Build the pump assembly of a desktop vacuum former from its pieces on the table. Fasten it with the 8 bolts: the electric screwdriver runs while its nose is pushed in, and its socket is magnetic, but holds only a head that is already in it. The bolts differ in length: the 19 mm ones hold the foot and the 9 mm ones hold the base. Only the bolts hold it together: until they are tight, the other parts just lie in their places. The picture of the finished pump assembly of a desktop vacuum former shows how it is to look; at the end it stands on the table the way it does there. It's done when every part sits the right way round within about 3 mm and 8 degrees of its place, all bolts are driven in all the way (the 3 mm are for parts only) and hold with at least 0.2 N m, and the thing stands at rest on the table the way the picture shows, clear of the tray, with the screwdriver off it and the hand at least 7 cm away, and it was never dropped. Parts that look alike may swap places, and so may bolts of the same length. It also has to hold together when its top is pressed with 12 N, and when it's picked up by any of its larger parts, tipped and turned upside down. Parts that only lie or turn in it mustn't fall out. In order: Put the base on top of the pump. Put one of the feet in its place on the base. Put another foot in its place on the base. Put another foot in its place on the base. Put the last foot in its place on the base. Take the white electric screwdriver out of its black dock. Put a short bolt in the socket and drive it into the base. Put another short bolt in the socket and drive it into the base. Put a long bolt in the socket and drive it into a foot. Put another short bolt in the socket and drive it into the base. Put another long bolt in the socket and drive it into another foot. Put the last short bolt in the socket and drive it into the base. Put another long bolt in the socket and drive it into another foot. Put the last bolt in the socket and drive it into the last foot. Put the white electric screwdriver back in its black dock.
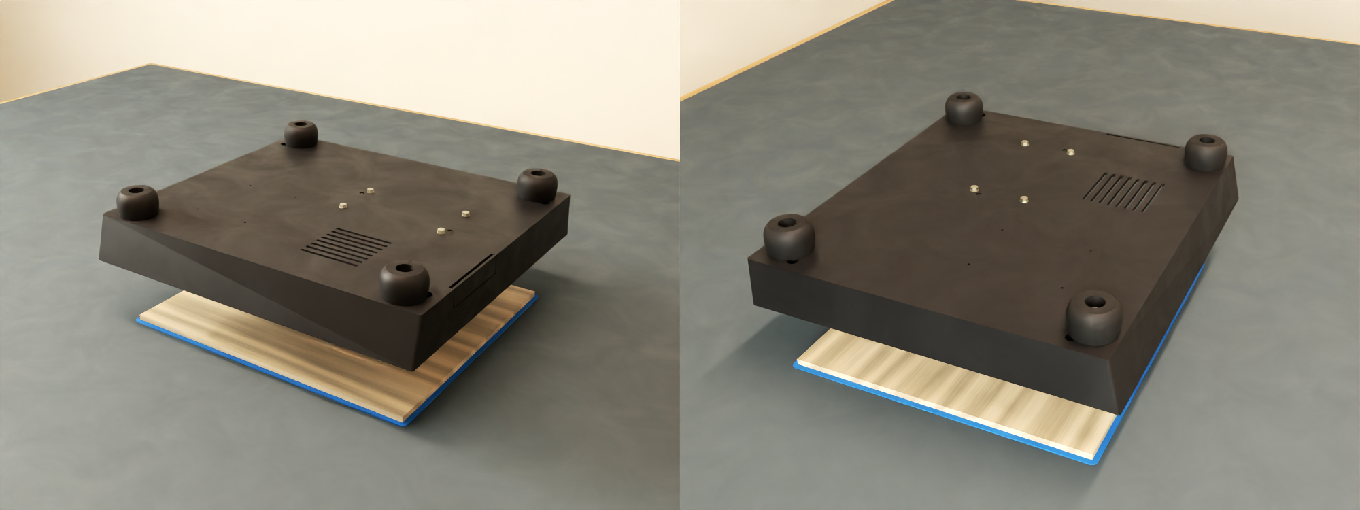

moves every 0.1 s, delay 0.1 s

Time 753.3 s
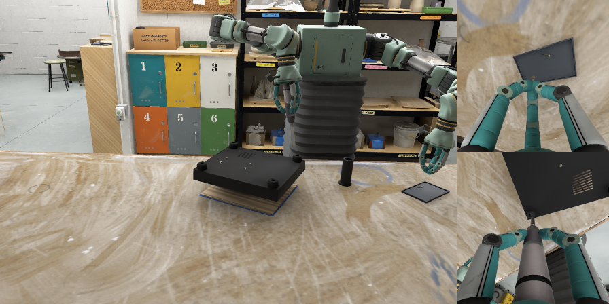C522 R558586570513597480482523596024t500481646i517510646m481510646e496524627 L676632550483599499569512572000t500504645i504498645m495496647e719571613

R575494508492500490500 L482481504517484506500
R575494508492499490500 L482481504517484506500
R574493509492499490500 L482482505517485505500
R573493509492499491500m539479467e542502471 L483484505516486504500
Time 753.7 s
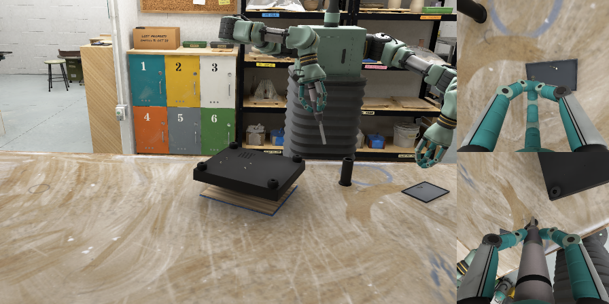C522 R582585571522593472484532593023t500481646i517510646m481510646e505525619 L670627551475596514554502584000t500504645i504498645m495496647e713569608

R573493510492500491500 L484485505515487503500
R574493510492500491500 L486486504513489503500
R575495510493500491500 L489488504512490502500
R574494510493499491500 L491490503509493502500
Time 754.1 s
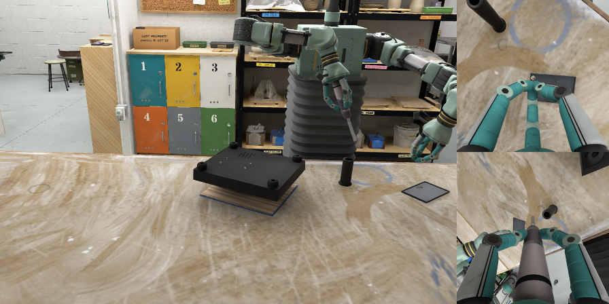C522 R602583573530589465487540591023t500481646i517510646m481510646e519525609 L665623552469592525543490590000t500504645i504498645m495496647e707566604

R572494509492499491500 L493492503507494501500
R565498506493499492500e552509483 L494494503505496501500
R555502503494500493500 L495495503504497500500
R538507499 L497496502503498500500
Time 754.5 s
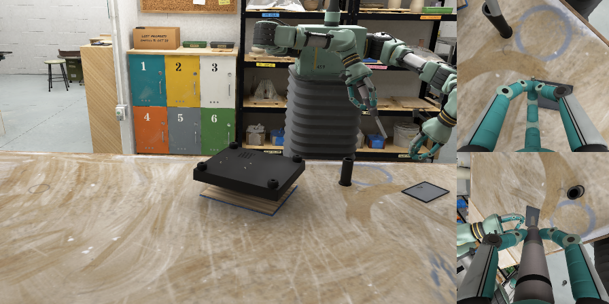C522 R629582575539582458491549587023t500481646i517510646m482510646e536527602 L662620553465588532535481592000t500504645i504498645m495496647e704565603

R522509497
R510506497
hold
hold
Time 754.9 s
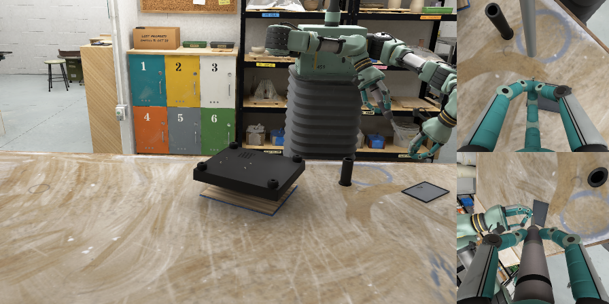C522 R639585574541579455493552585023t500481646i517510646m482510646e545530600 L662619553464587533534479592000t500504645i504498645m495496647e703564602

hold
L499498503
Rt500532480
hold
hold
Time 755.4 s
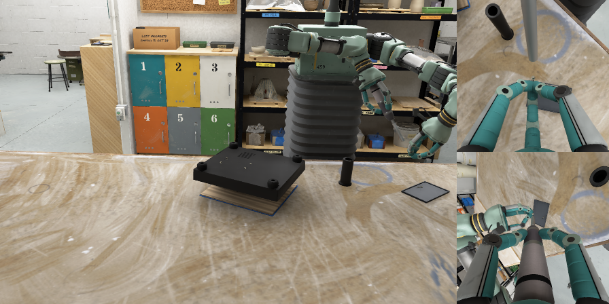C522 R640585574542579455493552585023t500482646i517510646m482510646e545531600 L662619553464587533534479592000t500504645i504498645m495496647e703564602

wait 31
R499499501
R501502499499499501500
R504506496499497502500
R507510493499496503500i462480466m539479467
R508513491499495503500
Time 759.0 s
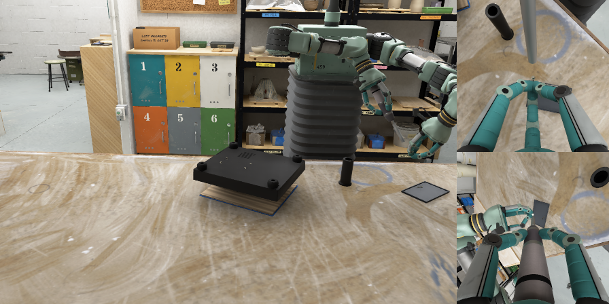C522 R640586573541579455492553585023t500482646i517510646m482510646e546531599 L662619553464587533534479592000t500504645i504498645m495496647e703564602

R507511492
R505508495
R502503498
R501501501499500500500 L499497502
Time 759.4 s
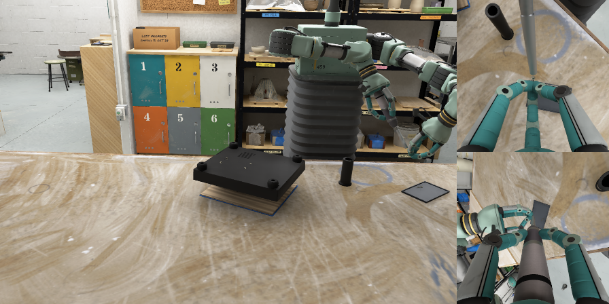C522 R642590570541580456487553584023t500482646i517510646m481510646e549534599 L662619553464587533534479592000t500504645i504498645m495496647e703564602

hold
hold
R499498501
Rm540479467
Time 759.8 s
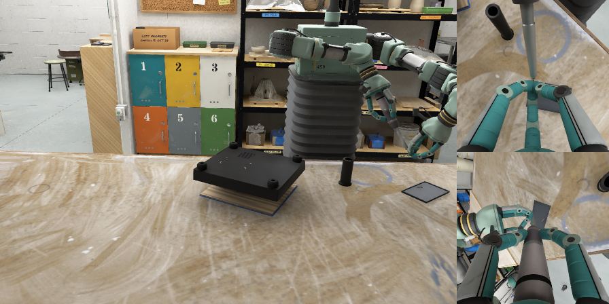C522 R643591570541580456487553584023t500482646i517510646m481510646e549534599 L662619553464587533534479592000t500504645i504498645m495496647e703564602

hold
hold
hold
Ri462479466
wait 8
Rt500531481
hold
hold
hold
hold
hold
hold
hold
R499498501
R500499500
hold
R500499500
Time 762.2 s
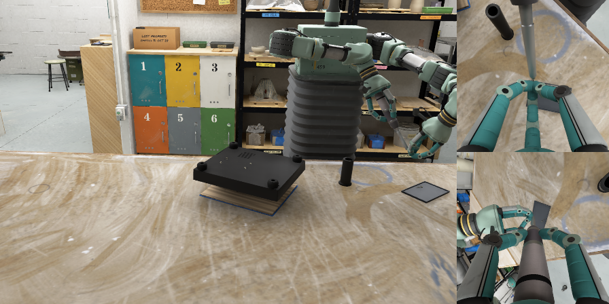C522 R643591569541580456487553583023t500482646i517510646m482510646e549534599 L662619553464587533534479592000t500504645i504498645m495496647e703564602

R500499501
R499499501
hold
hold
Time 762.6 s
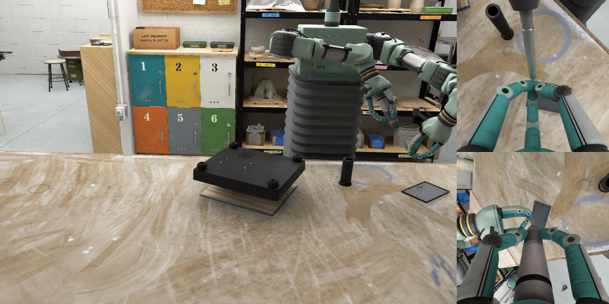C522 R644592569541580456487553584023t500482646i517510646m482510646e550535599 L662619553464587533534479592000t500504645i504498645m495496647e703564602

R499498500
hold
R500497501
R501497502
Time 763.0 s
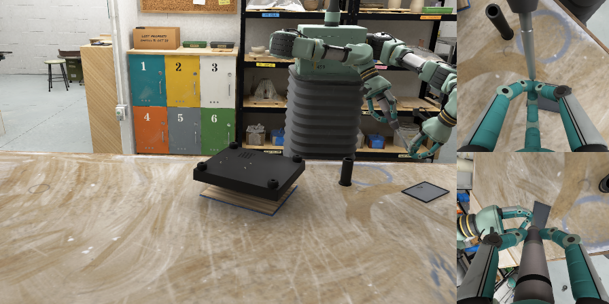C522 R644592569541580456487553584023t500482646i517510646m482510646e550535598 L662619553464587533534479592000t500504645i504498645m495496647e703564602

R500498503
hold
R499499503i462480466
R498499502
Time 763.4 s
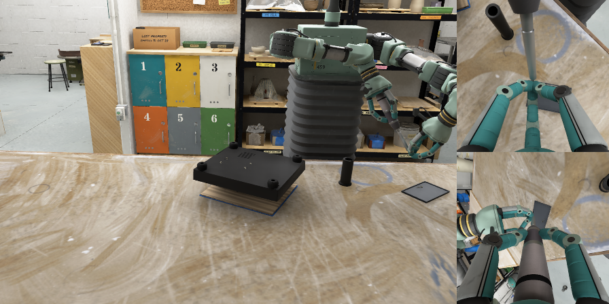C522 R644592569541580456487553584023t500482646i517510646m482510646e550535598 L662619553464587533534479592000t500504645i504498645m495496647e703564602

hold
R498499501
hold
R499499500
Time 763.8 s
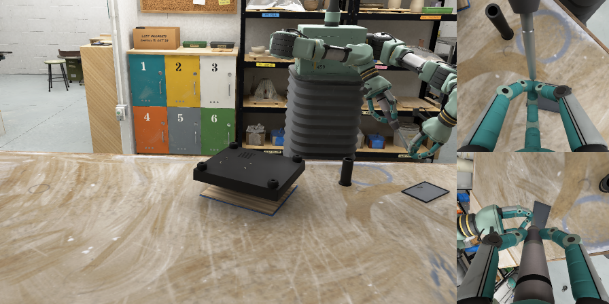C522 R644592569541580455487554583023t500482646i517510646m482510646e550535598 L662619553464587533534479592000t500504645i504498645m495496647e703564602

hold
hold
R500498501
hold
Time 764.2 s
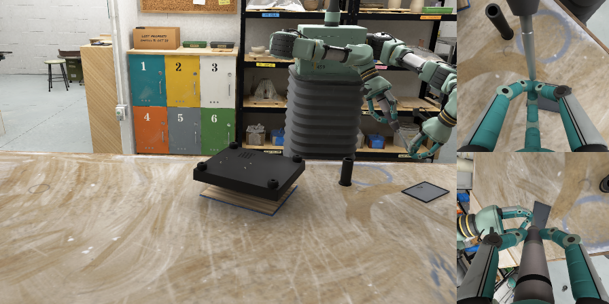C522 R644592569541580456487553583023t500482646i517510646m482510646e550535598 L662619553464587533534479592000t500504645i504498645m495496647e703564602

R500499502t501531481
Rt501531481
Rt501531481
Rt501531481
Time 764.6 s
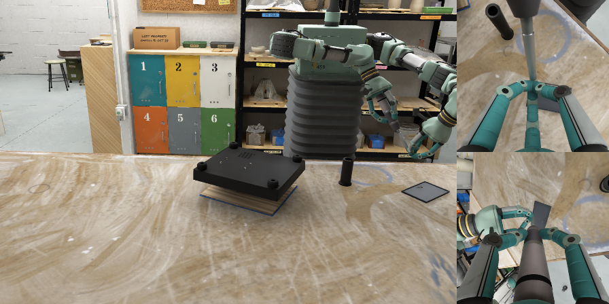C522 R644592569541580455487553583023t500482646i517510646m482510646e550535598 L662619553464587533534479592000t500504645i504498645m495496647e703564602

R500499501t501531481
Rt501531481
Rt501531481
Rt501531481
Rt501531481
Rt501531481
R498497502t501531481
R497496503t501531481
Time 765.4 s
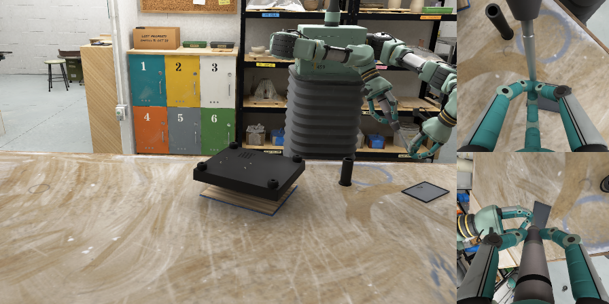C522 R644593568541580455487553583023t500482646i517510646m482510646e550536598 L662619553464587533534479592000t500504645i504498645m495496647e703564602

R496493504t501531481
R495491505t501531481
R493486507t501531481 L499499502
R491483509t501531481
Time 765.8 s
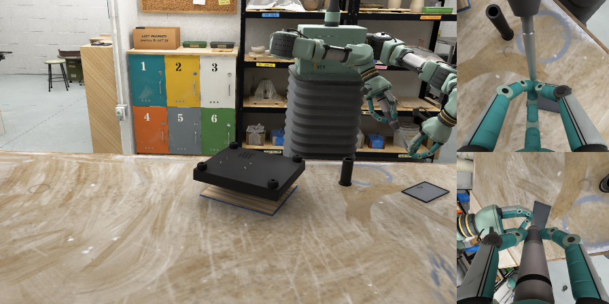C522 R644592569541580455487554583023t500482646i517510646m482510646e550535598 L662619553464587534534479592000t500504645i504498645m495496647e703564602

R490482510t501531481
R491484509t501530481 Li466519464
R493488506t501530481
Rt501530481i461480465 L499499502
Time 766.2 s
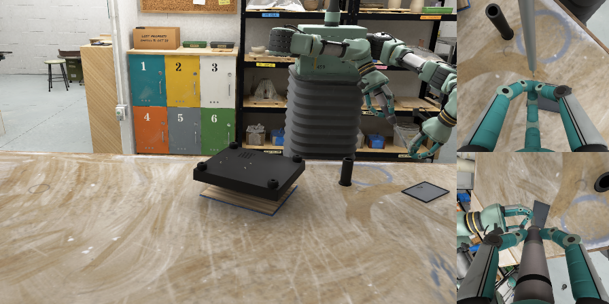C522 R641587571541580456487553583023t500482646i517510646m482511646e547532599 L662619553464587533534479592000t500504645i504498645m495496647e703564602

Rt501530481
Rt501530481
Rt501530481
Rt501530481
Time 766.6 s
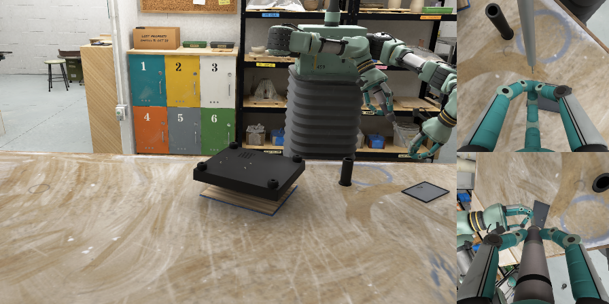C522 R640586572541580456487553583023t500482646i517510646m482510646e546531599 L662619553464587533534479592000t500504645i504498645m495496647e703564602

Rt501530481
Rt501530481
Rt501530481
Rt501530481
Rt501530481
Rt501530481
Rt501530481
Rt501530481
Rt501530481
Rt501530481
Rt501530481
Rt501530481
Rt501530481
Rt501530481
Rt501530481
Rt501530481
Rt501530481
Rt501530481
Rt501530481
Rt501530481
Rt501530481
Rt501530481
Rt501530481
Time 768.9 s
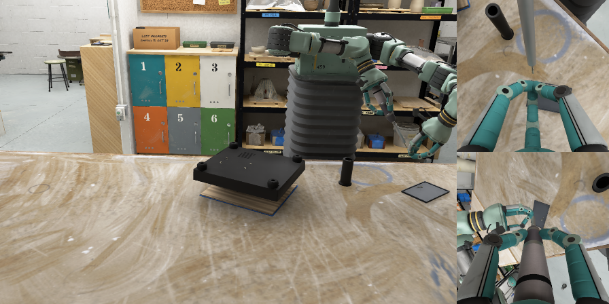C522 R640586572541580456487553584023t500482646i517510646m482510646e546531599 L662619553464587533534479592000t500504645i504498645m495496647e703564602

Rt501530481
Rt501530481
Rt501530481
Rt501530481
Rt501530481
Rt501530481
Rt501530481
Rt501530481
Rt501530481
Rt501530481
Rt501530481
Rt501530481m540479466
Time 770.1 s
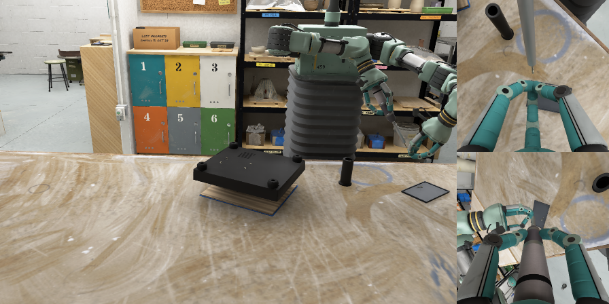C522 R640586572541580456487553584023t500482646i517510646m482510646e546531599 L662619553464587533534479592000t500504645i504498645m495496647e703564602

Rt501530481
Rt501530481
Rt501530481
Rt501530481
Rt501530481
Rt501530481 L500498502
Rt501530481 L502498500
Rt501530481 L504498498
Rt501530481 L505498497
Rt501530481 L505498497
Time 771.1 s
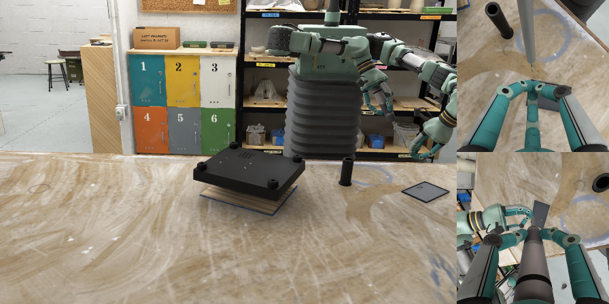C522 R640586572541580456487553584023t500482646i517510646m482511646e546531599 L663619552464587533534479592000t500504645i504498645m495496647e702564602

Rt501530481
Rt501530481
Rt501530481
Rt501530481
Rt501530481
Rt501530481
